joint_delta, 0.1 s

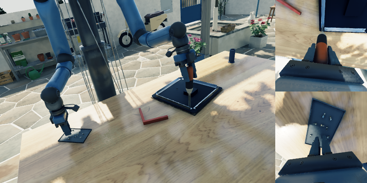R joints 24 -2 89 0 -86 80, 386 -351 794, -1 -1 -100, 97 -24 -1, 12. L joints 4 21 87 0 -90 0, 624 252 962, 31 3 -95, -7 100 1, 39. Torso joints 776. Base. Camera 1183 -272 1342, -80 35 -49, 47 87 -16

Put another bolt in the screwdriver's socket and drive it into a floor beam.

L498503495500501502490 B500500500
